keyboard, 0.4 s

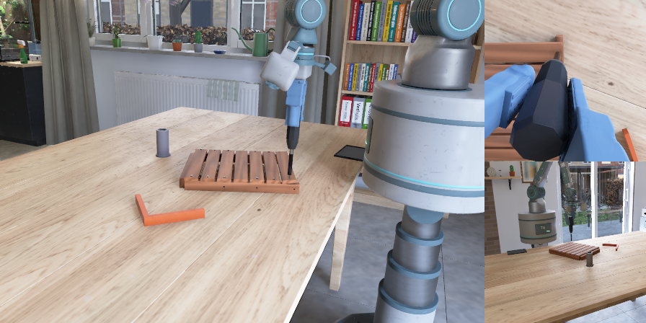R 128 212 957, -3 100 1, -31 0 -95, 29. Base. Camera 405, 1 32 95, 100 -3 0

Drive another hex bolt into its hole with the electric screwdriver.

> d2 s1 k1 x29
